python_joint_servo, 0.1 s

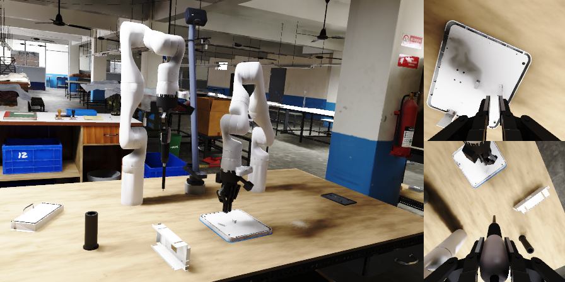R joints 8 -4 3 104 0 80 54, 341 -299 344, 0 1 -100, 86 -50 -1, 34. L joints 54 43 11 85 -10 53 -66, 420 -67 91, -1 1 -100, 43 -90 -1, 14. Camera 1456 -725 551, -86 47 -18, 47 88 8
right.servo_j([0.140, -0.068, 0.045, 1.807, -0.009, 1.402, 0.948])
right.gripper.move(0.034)
left.servo_j([0.948, 0.757, 0.197, 1.477, -0.167, 0.928, -1.148])
left.gripper.move(0.014)

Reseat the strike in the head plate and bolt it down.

right.servo_j([0.140, -0.069, 0.046, 1.805, -0.010, 1.404, 0.949])
right.gripper.move(0.000)
left.servo_j([0.971, 0.810, 0.209, 1.429, -0.190, 0.926, -1.215])
